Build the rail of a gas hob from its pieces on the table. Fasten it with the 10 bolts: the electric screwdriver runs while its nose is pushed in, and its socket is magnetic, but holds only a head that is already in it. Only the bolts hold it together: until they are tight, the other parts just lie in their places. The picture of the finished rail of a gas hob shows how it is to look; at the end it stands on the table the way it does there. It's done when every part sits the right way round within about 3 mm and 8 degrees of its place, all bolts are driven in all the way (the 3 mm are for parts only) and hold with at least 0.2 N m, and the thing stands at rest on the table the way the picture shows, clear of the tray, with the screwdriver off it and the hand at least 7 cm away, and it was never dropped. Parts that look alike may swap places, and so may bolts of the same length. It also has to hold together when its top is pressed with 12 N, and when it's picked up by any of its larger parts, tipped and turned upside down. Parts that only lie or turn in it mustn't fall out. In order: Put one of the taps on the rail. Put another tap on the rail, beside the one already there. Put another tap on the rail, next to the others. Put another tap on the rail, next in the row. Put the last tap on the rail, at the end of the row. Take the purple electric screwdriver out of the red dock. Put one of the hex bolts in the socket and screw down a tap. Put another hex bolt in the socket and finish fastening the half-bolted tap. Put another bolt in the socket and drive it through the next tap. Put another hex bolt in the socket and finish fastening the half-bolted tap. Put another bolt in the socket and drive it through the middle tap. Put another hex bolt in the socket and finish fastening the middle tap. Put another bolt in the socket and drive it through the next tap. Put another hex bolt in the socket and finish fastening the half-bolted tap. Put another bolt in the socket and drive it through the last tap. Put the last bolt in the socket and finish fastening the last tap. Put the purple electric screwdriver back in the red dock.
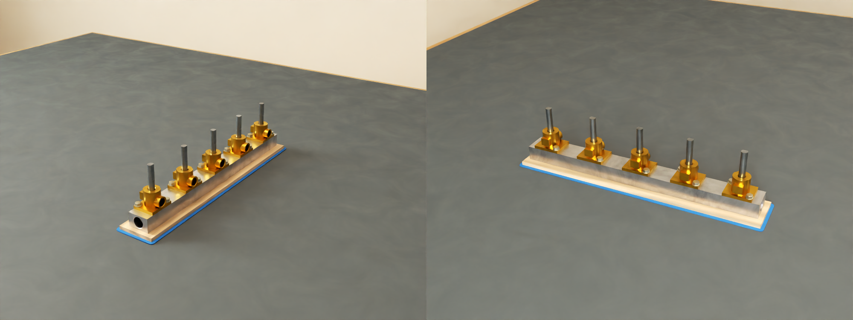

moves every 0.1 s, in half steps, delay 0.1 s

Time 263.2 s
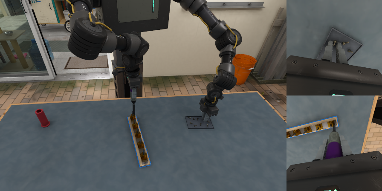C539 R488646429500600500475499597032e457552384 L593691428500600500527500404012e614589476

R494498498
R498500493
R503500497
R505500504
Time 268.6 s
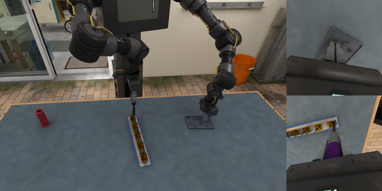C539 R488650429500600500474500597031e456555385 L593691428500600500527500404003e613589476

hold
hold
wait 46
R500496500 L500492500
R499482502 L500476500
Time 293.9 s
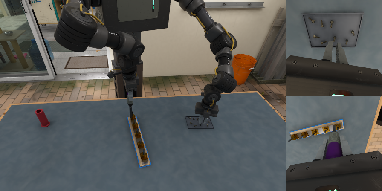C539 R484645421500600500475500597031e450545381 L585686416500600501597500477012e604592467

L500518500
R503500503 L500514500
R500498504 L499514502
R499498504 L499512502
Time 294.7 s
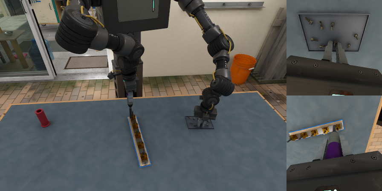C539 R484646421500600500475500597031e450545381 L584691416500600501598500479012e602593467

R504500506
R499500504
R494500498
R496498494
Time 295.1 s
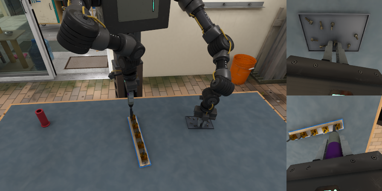C539 R485646422500600500475500597031e451546382 L584691416500600501598500479011e602593467

R503498497502500501500
R506498500
R502500507
R498498506
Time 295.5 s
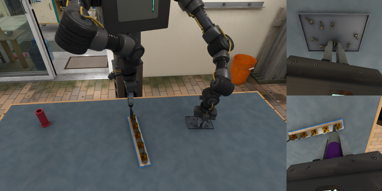C539 R485646421500600501475499597031e450546381 L584691416500600501598500479011e602593467

R494498500
R496498494
R504500495
hold
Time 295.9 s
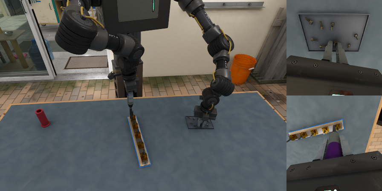C539 R484646421500600501475499597031e449546381 L584691416500600501598500479011e602593467

R501498503
hold
hold
hold
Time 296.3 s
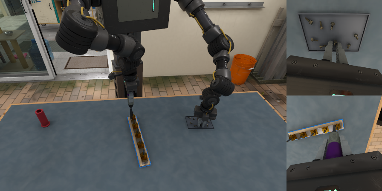C539 R485646421500600500475500597031e450546381 L584691416500600501598500479012e602593467

hold
hold
hold
hold
hold
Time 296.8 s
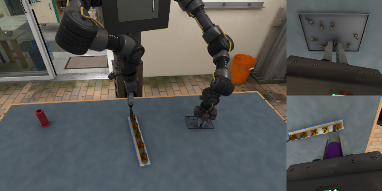C539 R485646421500600500475500597031e450546381 L584691416500600501598500479012e602593467

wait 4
R499500502 L500502500500500500488
R499504502
R499508502
R500510500
R500510500
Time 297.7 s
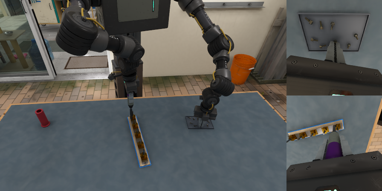C539 R485648421500600500475500597031e450548382 L584691416500600501598500479003e602593467

R500510500
R499514502
R499514502
R497514501 L500502500500500500500
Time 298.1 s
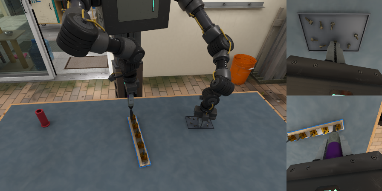C539 R485649421500600500475500597031e450548382 L584691416500600500598500479003e602593467

R498514499
hold
hold
hold
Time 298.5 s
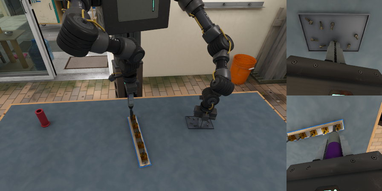C539 R485649421500600500475500597031e450549382 L584691416500600500598500479003e602593467

hold
hold
hold
hold
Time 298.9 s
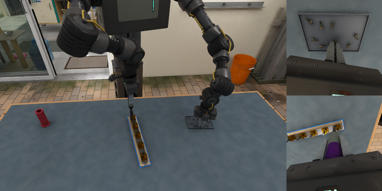C539 R485649421500600500475500597031e450549382 L584691416500600500598500479003e602594467

hold
hold
hold
hold
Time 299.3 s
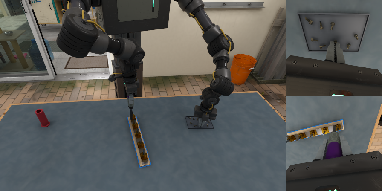C539 R485649421500600500475500597031e450549382 L584691416500600500598500479003e602594467

hold
hold
hold
hold
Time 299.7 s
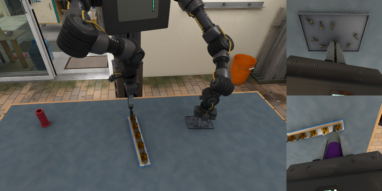C539 R485650421500600500475500597031e450549382 L584691416500600500598500479003e602593467

hold
hold
hold
hold
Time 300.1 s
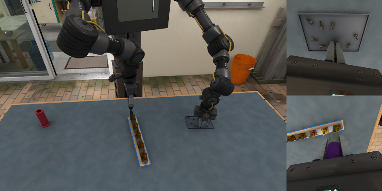C539 R485650421500600500475500597031e450549382 L584691416500600500598500479003e602593467

hold
hold
hold
hold
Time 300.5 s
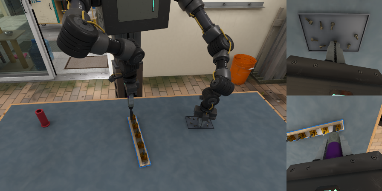C539 R485650421500600500475500597031e450549382 L584691416500600500598500479003e602593467

hold
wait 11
R498502499 L500498500
R498488499 L500484500
R496470499 L498470499499506502500
